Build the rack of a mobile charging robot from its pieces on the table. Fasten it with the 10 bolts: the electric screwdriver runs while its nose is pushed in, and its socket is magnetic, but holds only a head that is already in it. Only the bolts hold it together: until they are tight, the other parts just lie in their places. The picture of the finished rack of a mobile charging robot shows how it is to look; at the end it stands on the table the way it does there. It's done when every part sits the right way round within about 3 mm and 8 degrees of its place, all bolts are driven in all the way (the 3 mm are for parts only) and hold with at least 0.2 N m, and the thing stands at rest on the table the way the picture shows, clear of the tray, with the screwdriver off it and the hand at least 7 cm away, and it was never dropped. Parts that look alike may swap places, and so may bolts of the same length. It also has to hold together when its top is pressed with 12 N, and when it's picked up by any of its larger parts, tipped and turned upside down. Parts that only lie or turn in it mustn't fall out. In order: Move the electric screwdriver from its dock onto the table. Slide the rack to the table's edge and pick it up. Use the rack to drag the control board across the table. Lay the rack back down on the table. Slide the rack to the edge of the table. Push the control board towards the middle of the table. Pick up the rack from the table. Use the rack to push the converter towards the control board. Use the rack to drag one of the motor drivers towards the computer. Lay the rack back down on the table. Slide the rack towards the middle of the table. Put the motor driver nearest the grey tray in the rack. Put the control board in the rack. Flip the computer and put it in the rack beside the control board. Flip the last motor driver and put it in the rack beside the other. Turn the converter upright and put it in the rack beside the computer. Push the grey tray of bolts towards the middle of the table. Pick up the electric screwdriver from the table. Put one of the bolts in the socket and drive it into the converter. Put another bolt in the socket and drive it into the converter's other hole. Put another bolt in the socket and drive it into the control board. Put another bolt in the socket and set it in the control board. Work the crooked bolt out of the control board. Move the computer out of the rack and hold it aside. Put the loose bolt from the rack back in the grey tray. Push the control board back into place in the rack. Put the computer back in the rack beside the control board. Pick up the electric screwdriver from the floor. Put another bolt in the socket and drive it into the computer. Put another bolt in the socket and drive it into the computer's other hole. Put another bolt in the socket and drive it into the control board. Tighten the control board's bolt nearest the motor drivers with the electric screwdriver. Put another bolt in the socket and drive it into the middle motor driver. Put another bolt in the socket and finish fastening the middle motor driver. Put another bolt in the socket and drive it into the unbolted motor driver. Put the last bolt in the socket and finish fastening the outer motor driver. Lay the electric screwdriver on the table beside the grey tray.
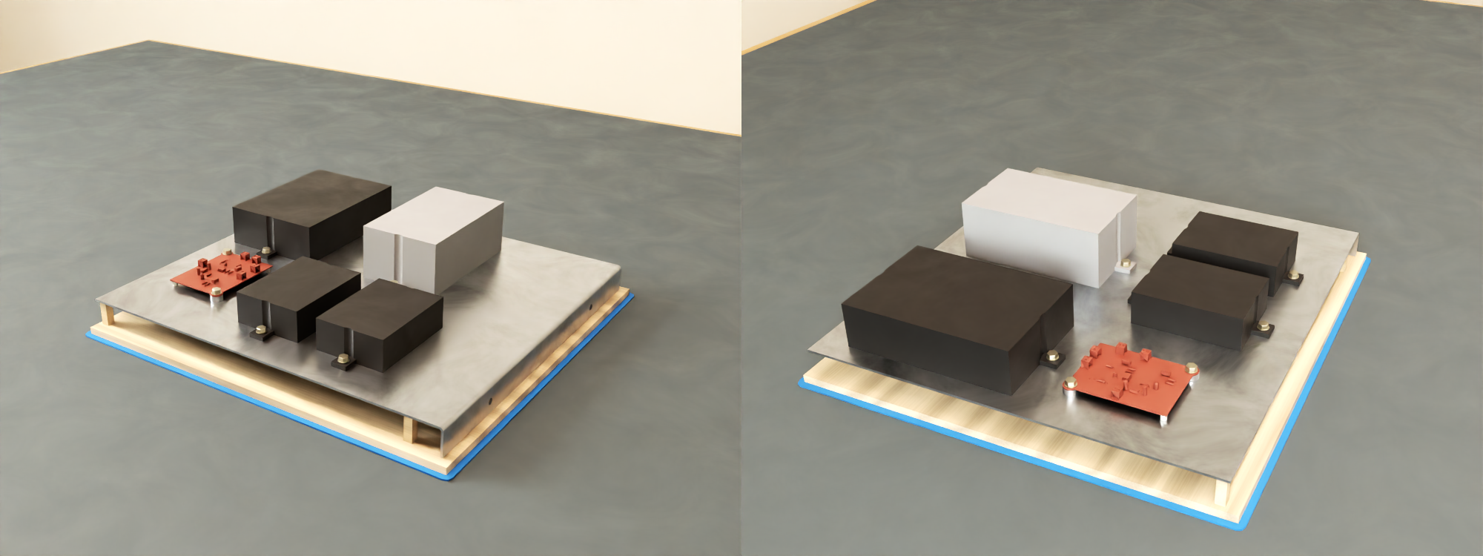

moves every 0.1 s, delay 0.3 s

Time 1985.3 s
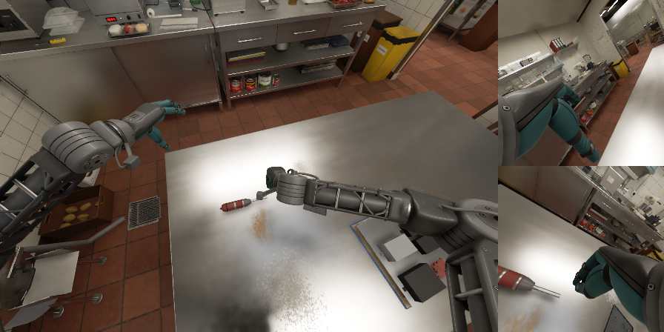C559 R520647317500600495491505600000t516544623i525549625m506549624r490540564e608583264 L442591338519588543467547418096t515512623i521394624m504394625r487393622e364590237 E503559

Ri493481489r500501497
Rr500501497
hold
Ri493482490r500501498
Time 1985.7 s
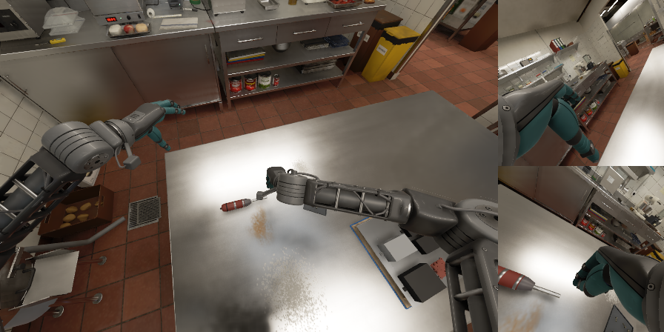C559 R520647317500600495491505600000t515548622i524548625m505547623r490540560e608583264 L442591338519588543467547418096t515512623i521394624m504394625r487393622e364590237 E503559

hold
Rr500501499
Rr500501499
hold
hold
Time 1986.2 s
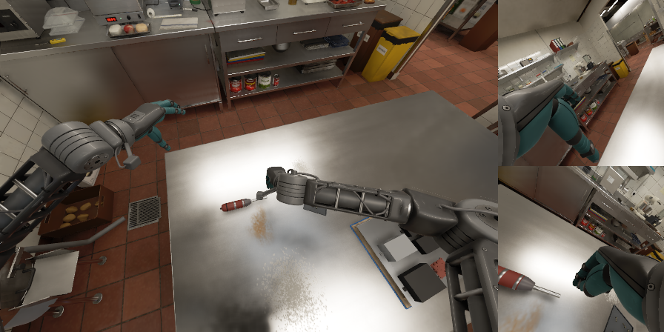C559 R520647317500600495491505600000t515548621i524548624m505547623r490543556e608583264 L442591338519588543467547418096t515512623i521394624m504394625r487393622e364590237 E503559

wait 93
R499500499t506533478
R492499497500499500500t504526485i495486493m499488492r500500502
R483499495501498500500t502510495i497495497m500498497r500499505
R469499492501497500500t500482502i500513500m501516501r500497509
R459498489501496500500t500485503i501508501m501509502r500498508e472504517
R452498487501495500500t500479503i500515500m501517502
